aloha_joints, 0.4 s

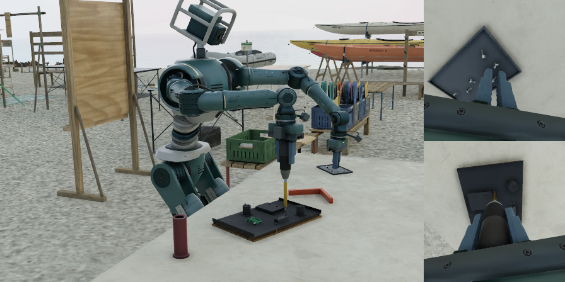R joints 85 56 -84 86 -93 92 -43, 509 -341 957, 0 1 -100, 95 -30 0, 36. L joints 90 32 -126 69 -74 61 22, 531 264 792, -7 2 -100, -17 -99 0, 9. Torso joints 395. Base. Camera 1062 -1982 1379, -44 88 -20, 90 44 -3
[1.572, 0.564, -2.195, 1.201, -1.283, 1.060, 0.379, 0.08, 1.486, 0.975, -1.461, 1.501, -1.616, 1.604, -0.751, 0.33, 0.395, 0.000, 0.000, 0.000]

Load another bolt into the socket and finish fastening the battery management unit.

[1.542, 0.560, -2.178, 1.180, -1.298, 1.056, 0.374, 0.09, 1.489, 0.975, -1.459, 1.502, -1.615, 1.608, -0.750, 0.00, 0.394, 0.000, 0.000, 0.000]
